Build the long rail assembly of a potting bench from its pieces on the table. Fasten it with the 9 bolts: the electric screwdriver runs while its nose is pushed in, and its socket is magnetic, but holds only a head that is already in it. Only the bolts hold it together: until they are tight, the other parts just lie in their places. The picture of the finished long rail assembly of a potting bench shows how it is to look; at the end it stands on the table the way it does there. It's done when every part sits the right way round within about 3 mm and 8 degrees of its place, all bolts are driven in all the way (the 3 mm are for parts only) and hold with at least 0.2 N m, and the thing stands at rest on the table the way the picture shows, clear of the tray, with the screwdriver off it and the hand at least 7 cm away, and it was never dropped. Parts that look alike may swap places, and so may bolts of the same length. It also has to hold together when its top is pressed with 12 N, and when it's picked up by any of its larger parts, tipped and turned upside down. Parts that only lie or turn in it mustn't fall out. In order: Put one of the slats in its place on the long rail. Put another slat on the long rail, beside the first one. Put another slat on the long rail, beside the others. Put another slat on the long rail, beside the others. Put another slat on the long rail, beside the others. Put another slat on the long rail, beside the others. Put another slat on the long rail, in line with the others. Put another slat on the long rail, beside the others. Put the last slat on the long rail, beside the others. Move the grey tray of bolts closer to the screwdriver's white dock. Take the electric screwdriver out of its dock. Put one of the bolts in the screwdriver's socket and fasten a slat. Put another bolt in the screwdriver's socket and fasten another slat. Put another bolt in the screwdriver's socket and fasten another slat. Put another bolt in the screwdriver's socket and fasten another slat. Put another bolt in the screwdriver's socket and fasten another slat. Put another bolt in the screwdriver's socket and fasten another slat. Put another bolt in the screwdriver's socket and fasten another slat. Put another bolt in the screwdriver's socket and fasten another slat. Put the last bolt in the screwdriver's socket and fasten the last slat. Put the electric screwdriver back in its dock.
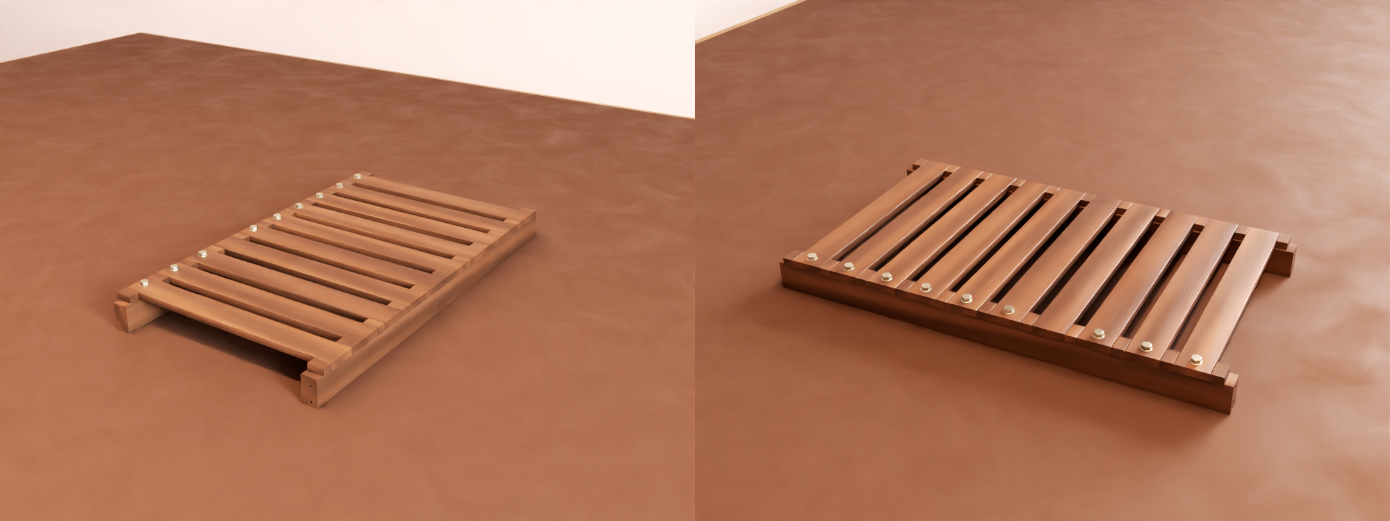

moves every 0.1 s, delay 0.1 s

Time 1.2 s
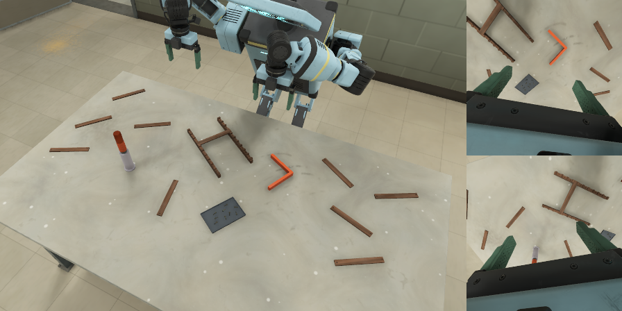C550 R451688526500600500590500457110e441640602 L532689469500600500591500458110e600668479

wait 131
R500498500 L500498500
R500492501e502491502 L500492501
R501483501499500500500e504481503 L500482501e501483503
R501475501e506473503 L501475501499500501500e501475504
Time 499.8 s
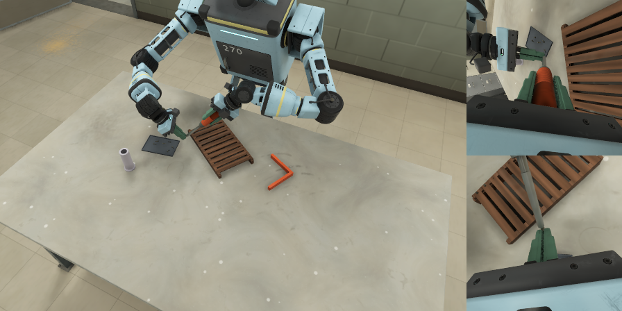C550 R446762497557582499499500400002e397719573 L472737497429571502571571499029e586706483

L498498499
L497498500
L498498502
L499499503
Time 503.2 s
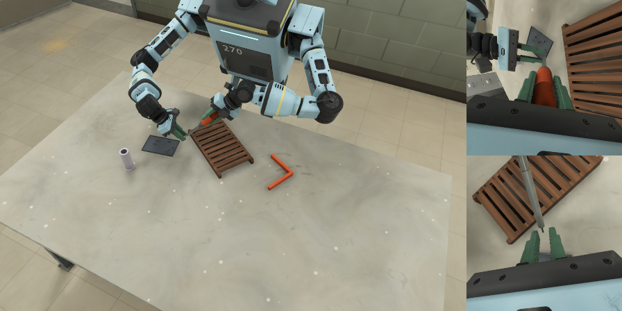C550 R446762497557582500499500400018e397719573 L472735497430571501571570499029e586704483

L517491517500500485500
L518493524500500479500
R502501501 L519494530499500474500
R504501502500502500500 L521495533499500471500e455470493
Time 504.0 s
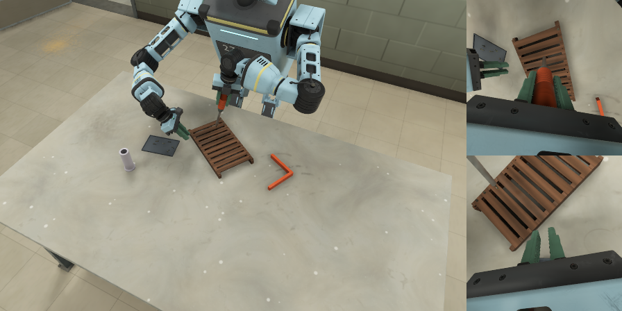C550 R452763500557582493488499401001e396722579 L489731519488599501599512499029e559687479

R534507520500519498500 L508505510500500491500
R531509518500518497500 L503505505500500496500
R524511513500513497500 L501504502
R516511508499508498500
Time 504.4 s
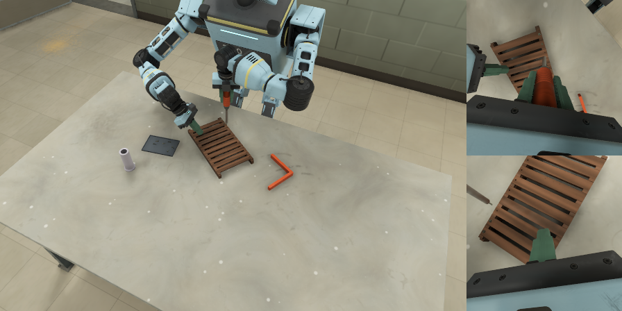C550 R466767509556580477462500407000e396729588 L492733523500600500600500499029e555687480

R508510504499505499500e501505505
R502508502500502500500
hold
hold
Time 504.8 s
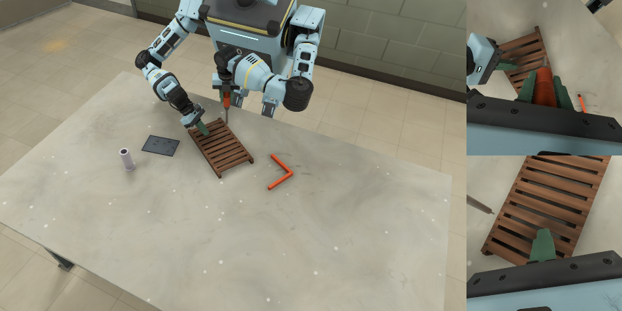C550 R469770510555579473457500410000e397730589 L492733523500600500600500499029e555687480

R500501500
hold
hold
hold
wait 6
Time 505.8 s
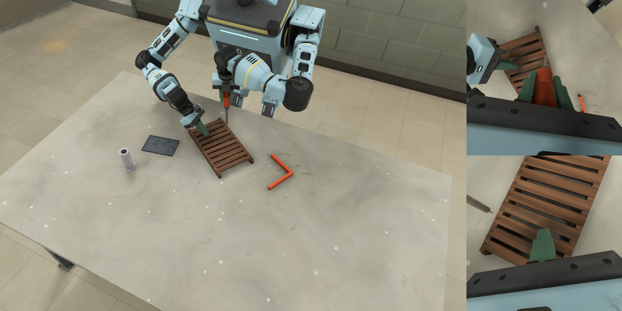C550 R469771510555579473457500410000e397730589 L492733523500600500600500499029e555687480

hold
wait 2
R500502500
R500503500
R500504500
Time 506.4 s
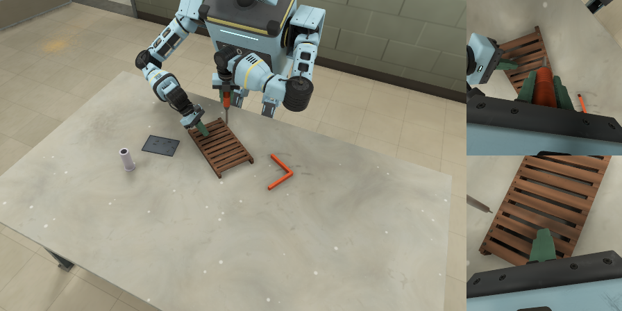C550 R469771510555579473457500410000e397731590 L492733523500600500600500499029e555687480

R500504500
R500504500
R500504500
R500505500
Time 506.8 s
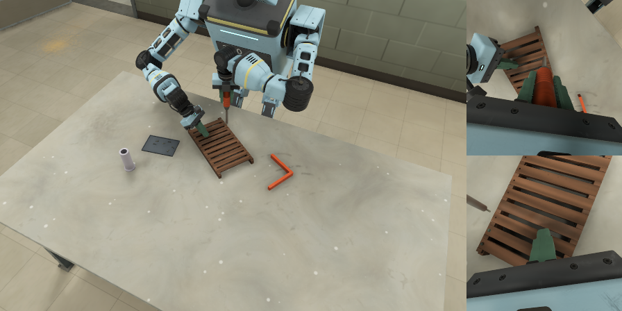C550 R469772510555579473457499410000e397731590 L492733523500600500600500499029e555687480

hold
hold
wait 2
R500504500
hold
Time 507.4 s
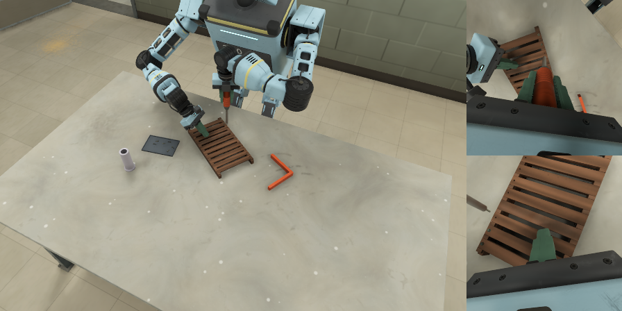C550 R469772510555579473457499410000e397731590 L492733523500600500600500499029e555687480

hold
Re516520507
hold
hold
hold
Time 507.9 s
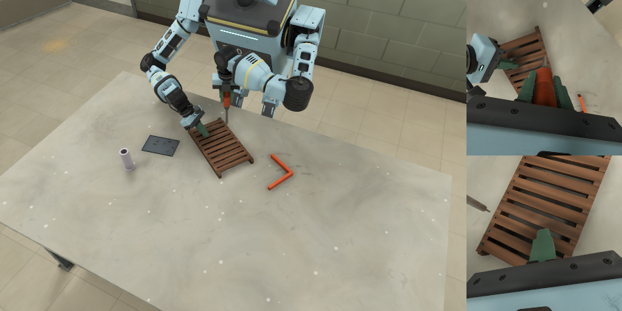C550 R469772510555579473457499410000e401736592 L492733523500600500600500499029e555687480

hold
hold
hold
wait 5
L499501500
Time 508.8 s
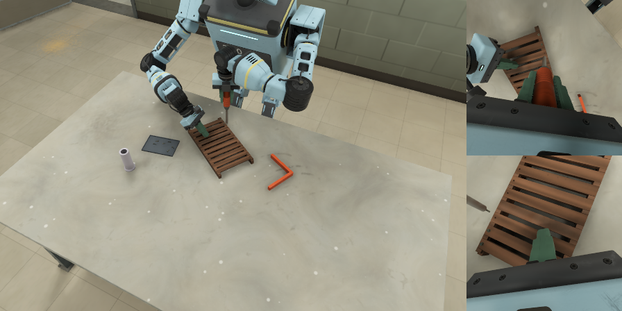C550 R469772510555579473457499410000e401736592 L492733523500600500600500499029e555687480

L499505502
L500508503
R500505501 L500510504
L500510504
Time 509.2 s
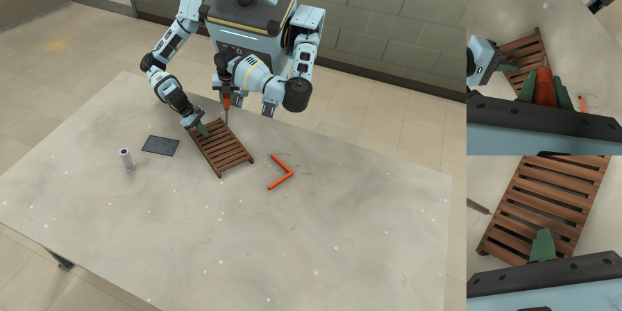C550 R469772510555579473457499410000e401736592 L491737525500600500600500499029e554689480

L499507502
L499504500
L500503499
L500502499
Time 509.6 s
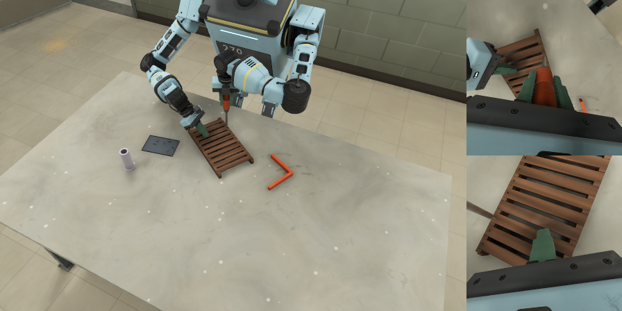C550 R469772510555579473457499410000e401736592 L491739525499600500600501499029e554690480

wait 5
L501502499
L502502498
L503501498
L503501498
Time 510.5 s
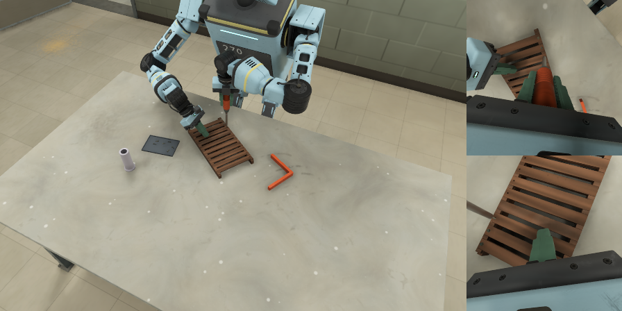C550 R469772510555579473457499410000e401736592 L491739525499600501600501499029e555690480

L503502498
L502502498
L500502499
R500504501 L498502500
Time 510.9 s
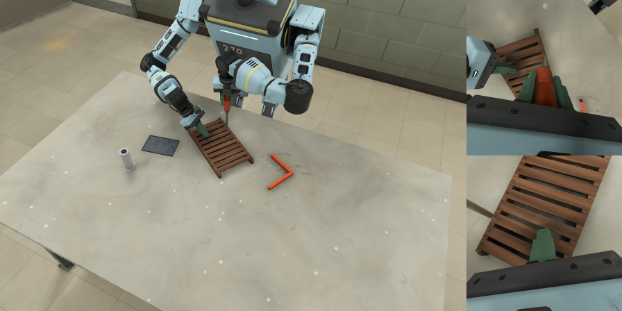C550 R469772510555579473457499410000e401736592 L492739525498600501600502499029e556691480

L498502501
R500505501
hold
hold
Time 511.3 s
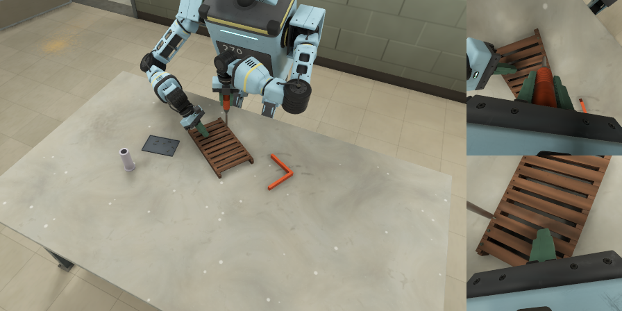C550 R469772510555579473457499410000e401736592 L491739525499600500600501499029e554690480

hold
L501502499
L503502498
L504502499
L501502502
L497502504
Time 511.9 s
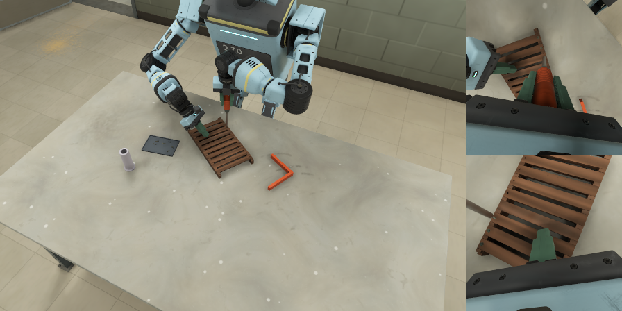C550 R469772510555579473457499410000e401736592 L492739525498600500600502499029e555691480

L494502501
L495502497
L498502493
L502502494
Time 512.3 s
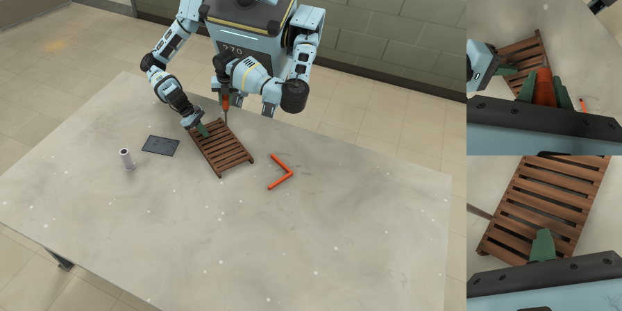C550 R469772510555579473457499410000e401736592 L490739525500600500600500498029e553690481

L505502497
L505502501
L502501504
L499502503
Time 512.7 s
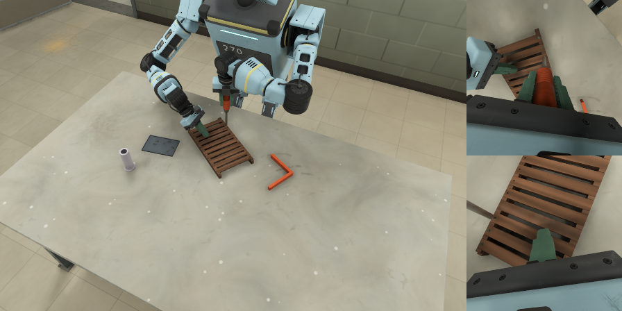C550 R469772510555579473457499410000e401736592 L491739525498600501600502499029e555691480

L496502500
L496502497
L500501494e504497499
L503501495
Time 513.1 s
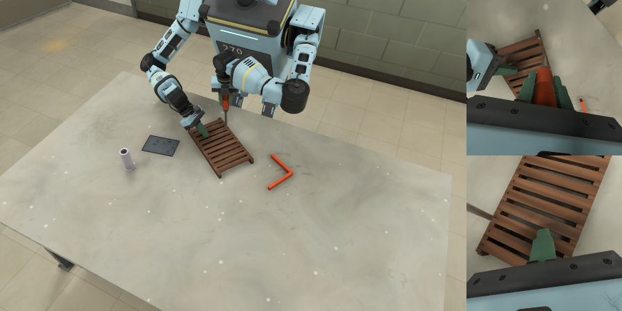C550 R469772510555579473457499410000e401736592 L490739525500600501600500498029e554690480

L505502497
L504502501
L502502502
L499502502
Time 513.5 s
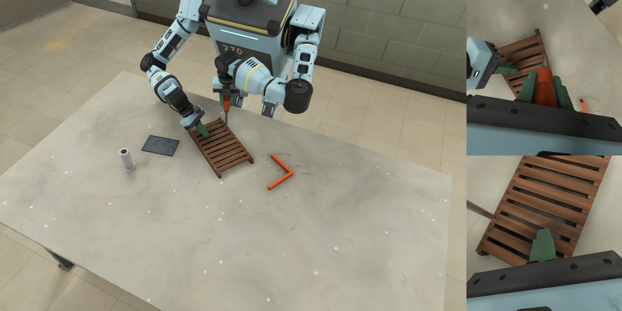C550 R469772510555579473457499410000e401736592 L491739525498600501600502499029e555690480

L498502500
L498501499
L500502498
L501502498
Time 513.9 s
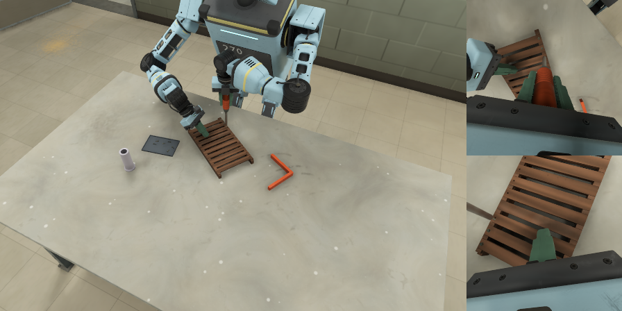C550 R469772510555579473457499410000e401736592 L491739525500600501600500499029e554690480

hold
hold
L501502499
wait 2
L500501499
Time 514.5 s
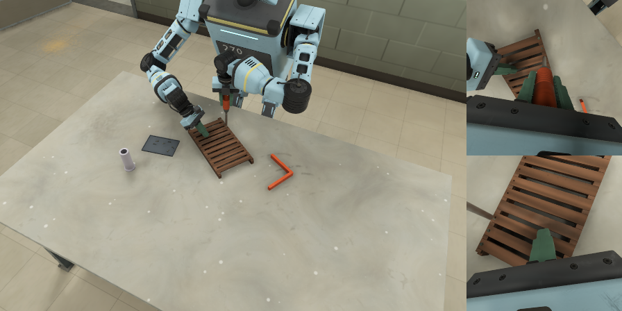C550 R469772510555579473457499410000e401736592 L491739525499600501600501499029e554690480

L500499499
L500496498
L500492498
L500490498
L500490497
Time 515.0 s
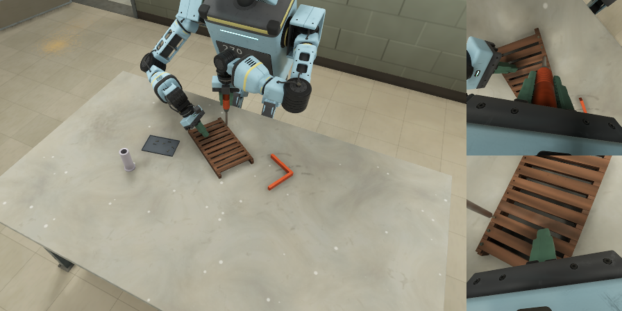C550 R469772510555579473457499410000e401736592 L491737525500600500600500499029e554688480

L500491497
L500494497
L500497498
hold
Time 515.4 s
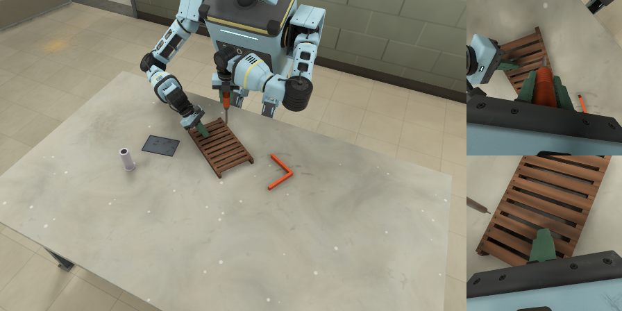C550 R469772510555579473457499410000e401736592 L491734523500600500600500499029e555687480

hold
hold
hold
hold
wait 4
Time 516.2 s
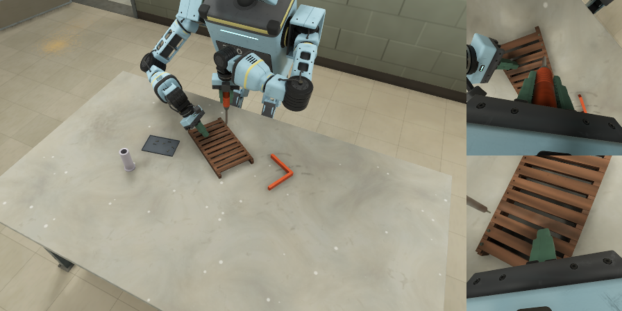C550 R469772510555579473457499410000e401736592 L491734523500600500600500499029e555687480

hold
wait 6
L500500500
L500503501
L500507502
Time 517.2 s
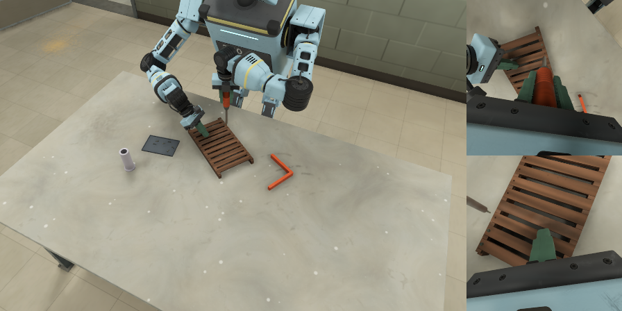C550 R469772510555579473457499410000e401736592 L491734524500600500600500499029e555687480

L500510503
L500510503
L500507502
L500504501
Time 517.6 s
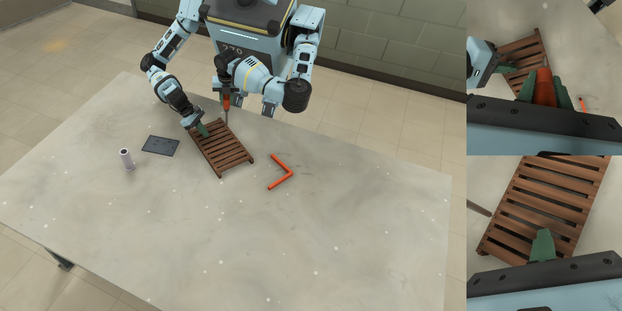C550 R469772510555579473457499410000e401736592 L491738525500600500600500499029e554690480

L500503501
L500502501
hold
hold
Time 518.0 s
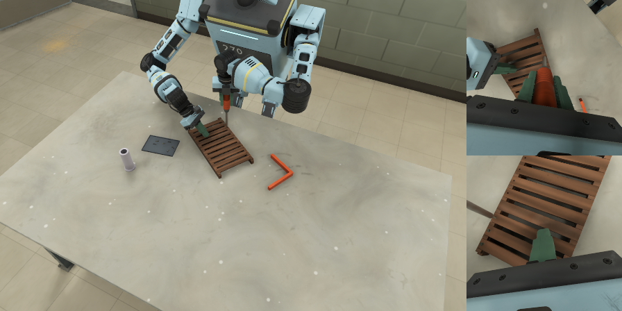C550 R469772510555579473457499410000e401736592 L491739525500600500600500499029e554690480

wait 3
L501502501
L502502502
L502502503
L502501503
hold
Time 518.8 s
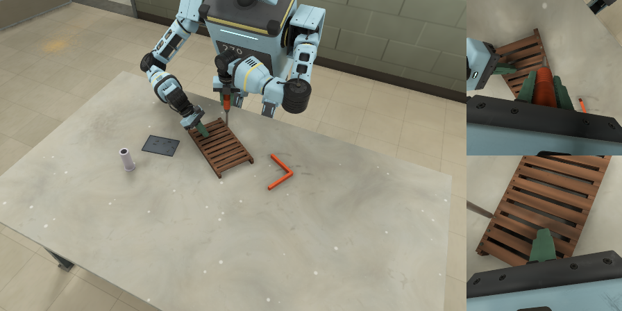C550 R469772510556579473457499410000e401736592 L492739526499600499600501499029e554690480

hold
L500500500
L499500499
L498500498
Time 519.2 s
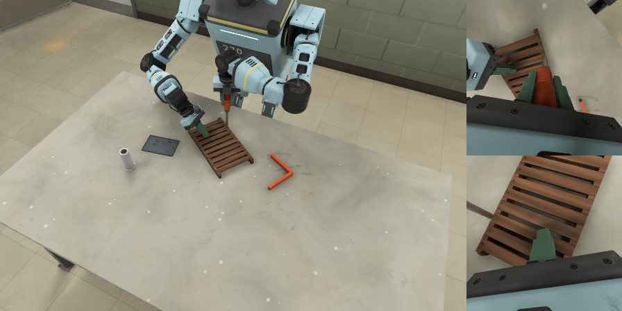C550 R469772510555579473457499410000e401736592 L492739526499600499600501499029e554690480

hold
hold
hold
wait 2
L499501499
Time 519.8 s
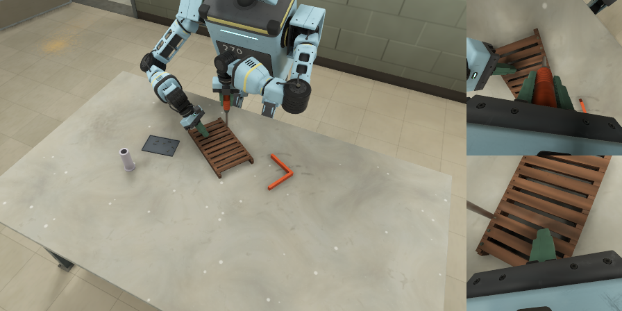C550 R469772510555579473457499410000e401736592 L491739525500600500600500499029e554690480

L499502499
L500503500
L500503500
L500503500
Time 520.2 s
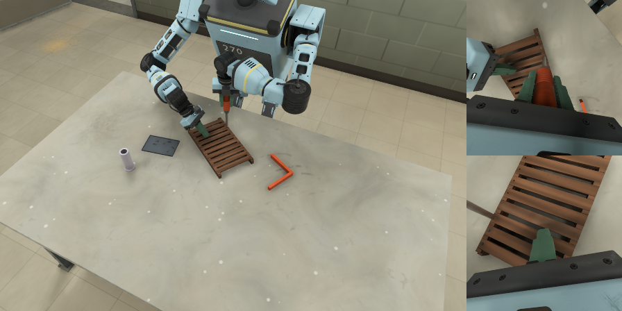C550 R469772510555579473457499410000e401736592 L491740525500600500600500499029e554691480

L499504500
hold
hold
L500503500
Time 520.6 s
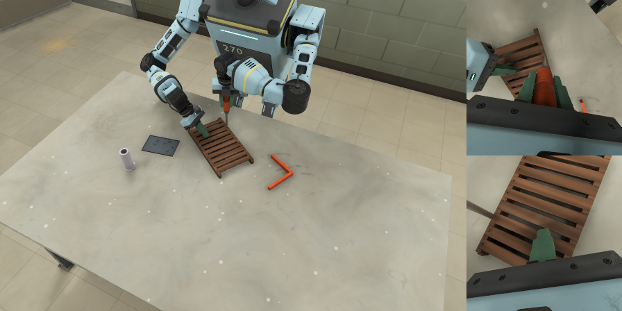C550 R469772510555579473457499410000e401736592 L491741525500600500600500499029e554691481

L500503500
hold
hold
L500504500
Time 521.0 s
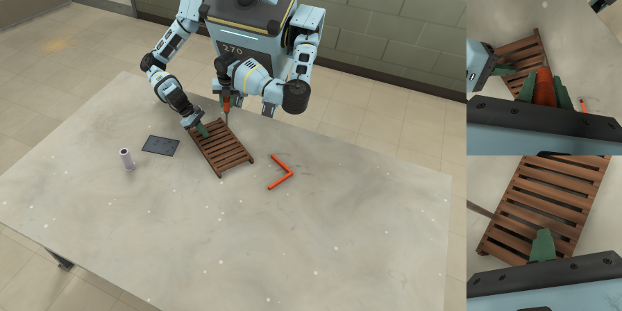C550 R469772510555579473457499410000e401736592 L491741525500600500600500499029e554691481

hold
hold
hold
hold
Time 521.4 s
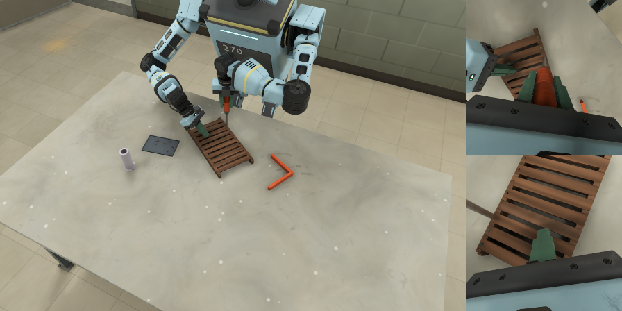C550 R469772510555579473457499410000e401736592 L491741525500600500600500499029e554691481

hold
L499504500
hold
hold
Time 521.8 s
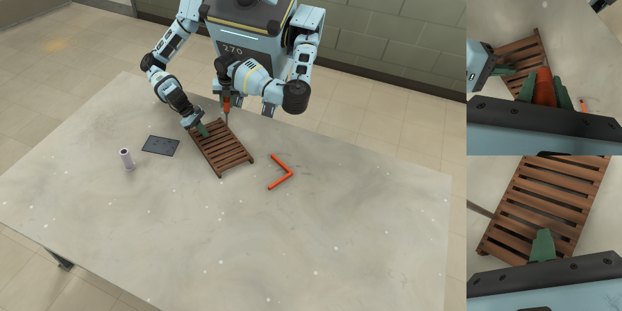C550 R469772510555579473457499410000e401736592 L491741525500600500600500499029e554691481

L500503500
hold
L500504500
hold
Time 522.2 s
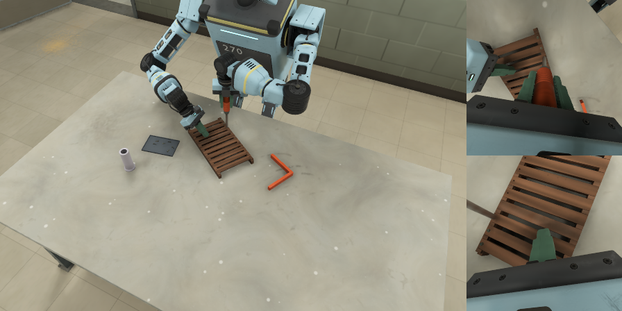C550 R469772510555579473457499410000e401736592 L491741525500600500600500499029e554691481

hold
hold
hold
hold
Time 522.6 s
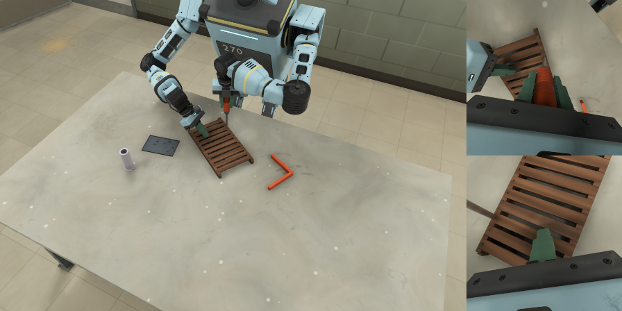C550 R469772510555579473457499410000e401736592 L491742525500600500600500499029e554692481

L500504500
hold
hold
hold
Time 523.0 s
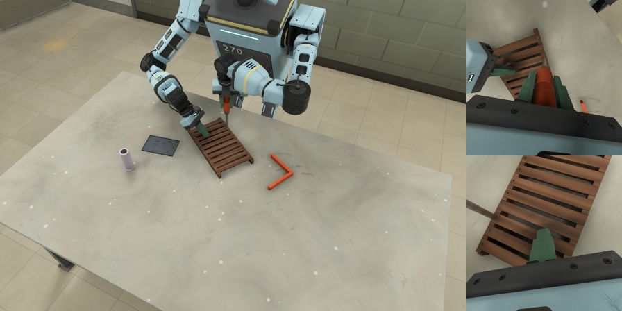C550 R469772510555579473457499410000e401736592 L491742525500600500600500499029e554692481

hold
L500504500
hold
hold
